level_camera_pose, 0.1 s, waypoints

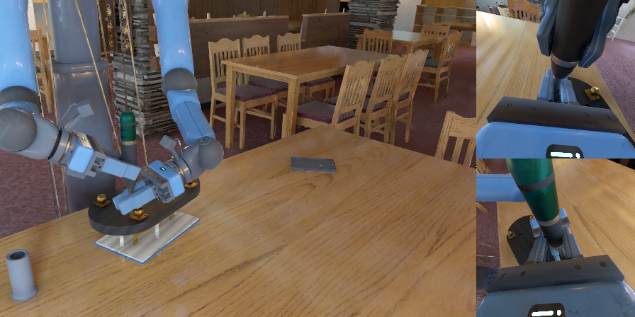R -207 358 796, 78 48 40, 46 1 -89, 30. L -223 433 784, -74 29 -61, -64 -1 77, 14. Base. Camera 573, 1 38 92, 100 -3 0
R448589449578548540546501411030 L444608446426529439436499577014 B500500500

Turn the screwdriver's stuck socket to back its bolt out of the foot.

R449589449576550542546503411000 L444608446427528437434497575000
